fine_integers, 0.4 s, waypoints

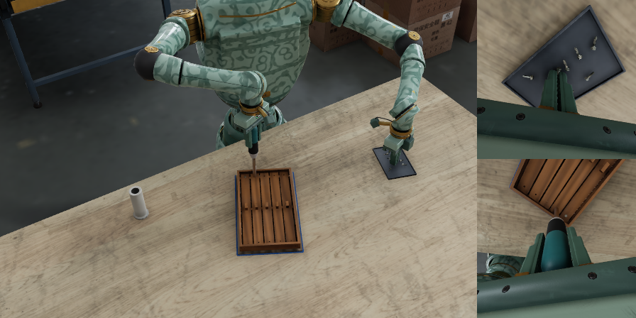R 482 -118 180, 0 0 -100, 58 -81 0, 31. L 539 342 15, 0 -2 -100, -57 82 -1, 2. Base. Camera 1769 -416 1374, -71 14 -69, 24 97 -5
48230,-11797,18007,-29891,-9631,-55,3127,53885,34207,1512,9312,-29918,209,184,0,0,0

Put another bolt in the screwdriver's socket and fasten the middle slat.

48242,-11817,17648,-29893,-9486,-7,0,53928,34218,1454,9304,-29907,215,229,0,0,-1
